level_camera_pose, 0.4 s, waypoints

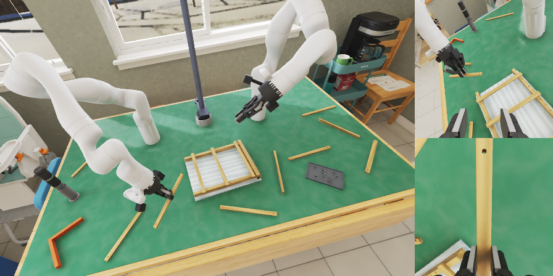R -228 692 356, 30 95 7, -86 24 45, 15. L 80 448 527, -76 64 -15, 14 38 92, 38. Camera 795, -7 72 69, 100 10 0
R443673339530595507414524545015 L520612382424564485514538592038

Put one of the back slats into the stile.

R449669344548587511449517585000 L511615381408533481483510598039
